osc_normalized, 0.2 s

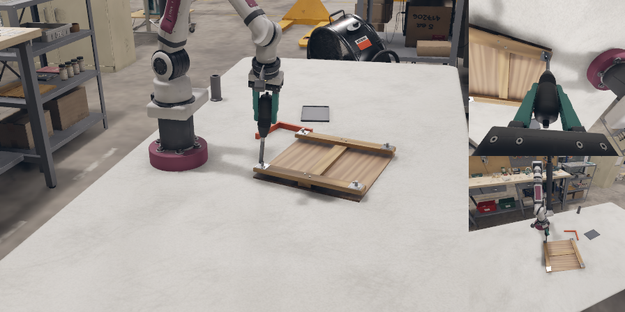R 271 -27 923, -10 27 -96, -100 0 10, 36. Camera 624 -1317 1419, -30 86 -41, 95 31 -4

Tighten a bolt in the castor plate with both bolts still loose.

[-0.064, 0.004, 0.017, -0.005, -0.130, -0.004, 0.36]
